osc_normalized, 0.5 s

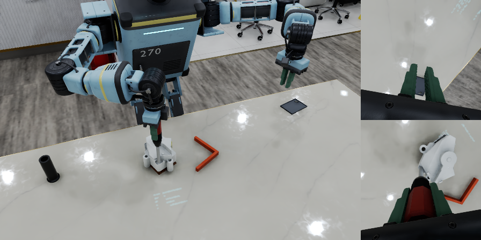R 530 -151 225, 0 0 -100, -86 51 0, 33. L 471 406 266, 1 -1 -100, -95 -31 0, 15. Camera 1219 -309 910, -70 25 -67, 34 94 0

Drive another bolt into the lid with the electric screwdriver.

[0.001, 0.000, -0.007, 0.000, 0.000, 0.000, 0.63, 0.000, 0.000, 0.000, 0.000, 0.000, 0.000, 0.73]
